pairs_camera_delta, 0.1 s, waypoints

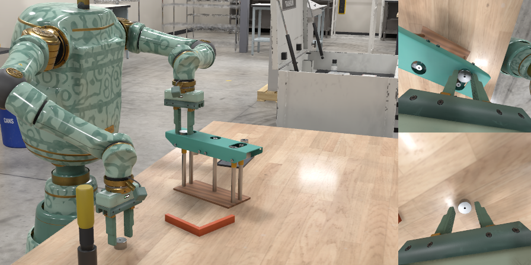R -188 248 1391, -1 96 26, -58 21 -79, 46. L -45 -8 1745, 0 96 27, -89 -13 44, 30. Base. Camera 635, 1 -97 -26

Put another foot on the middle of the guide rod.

R: position x=+0 y=+5 z=+2 rotation rx=+0.1 ry=-0.4 rz=+0.1 | L: position x=+0 y=+1 z=+0 rotation rx=+0.0 ry=+0.0 rz=+0.1 grip=-10 | base forward=+0 left=+1 turn_left=+0.0
